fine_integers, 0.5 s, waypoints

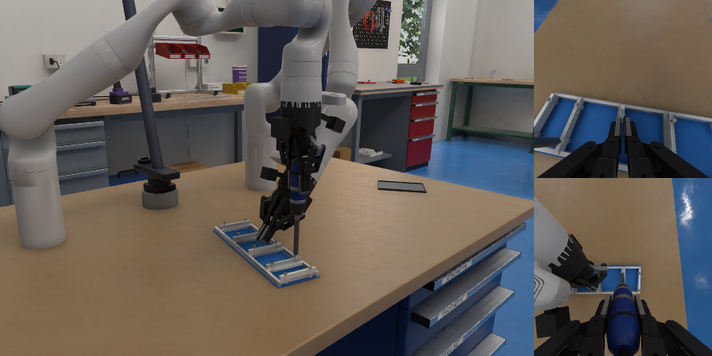R 529 10 185, 0 0 -100, 97 -24 0, 31. L 440 9 49, -4 -67 -74, -100 6 0, 4. Camera 1093 -584 408, -71 65 -26, 67 74 1
52901,1006,18513,24718,19384,16,3053,44036,897,4908,17302,-18461,6669,399

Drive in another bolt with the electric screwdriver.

52834,965,17823,24726,19390,30,3,44034,892,4905,17302,-18459,6668,700
